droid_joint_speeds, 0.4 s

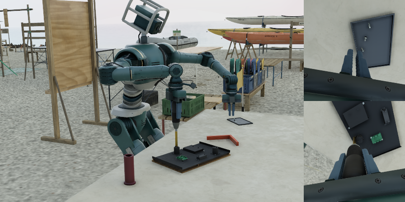R joints 79 80 -77 111 -91 92 -23, 389 -394 955, 0 1 -100, 80 -60 0, 36. L joints 82 54 -104 95 -95 67 152, 470 278 813, 3 -6 -100, 94 34 1, 9. Torso joints 385. Base. Camera 1062 -1981 1379, -44 88 -20, 90 44 -3

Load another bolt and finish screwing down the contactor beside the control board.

[0.00, 0.00, 0.00, 0.00, 0.00, 0.00, 0.00, 1.00, -0.08, 0.01, 0.05, -0.20, -0.01, -0.08, 0.55, 0.91, 0.000, 0.000, 0.000, 0.000]
